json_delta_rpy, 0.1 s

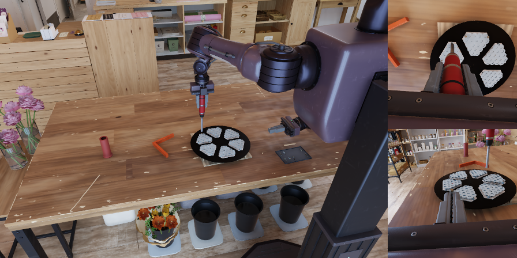R 452 -13 882, 0 99 -13, 100 0 0, 2. L 608 303 976, 0 0 -100, 0 -100 0, 29. Base. Camera -520 563 1644, 80 -16 -58, -20 -98 -1

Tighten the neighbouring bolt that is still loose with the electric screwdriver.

{"right": {"grip": 0.00}, "left": {"position": {"x": -0.5, "y": 0.5, "z": -2.5}, "grip": 0.00}}
